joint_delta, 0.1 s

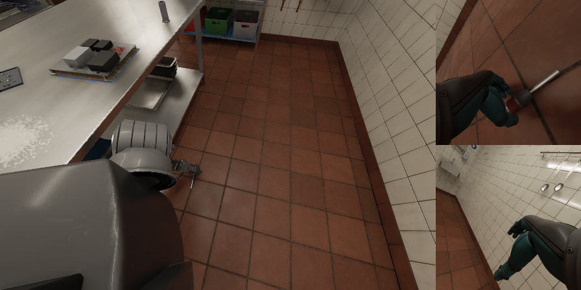R joints 25 43 -6 125 44 -68 15, 569 -241 782, 47 17 -87, 82 29 50, 87, tips 15 -4 125, 21 98 125, 3 97 125, -13 98 122. L joints -25 21 -3 38 -21 14 16, 53 486 45, -17 31 -93, -94 22 25, 48, tips 15 -15 124, 24 -78 125, 6 -78 125, -10 -40 66. Torso joints 6. Base. Head 80 60. Camera 171 66 1153, 9 49 -87, 98 -17 0

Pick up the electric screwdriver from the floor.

R500500500500500500500501t500500500m500500500r500500500 L500501499500500499501499t500500500i500500500m500500500r500500500 B500500500
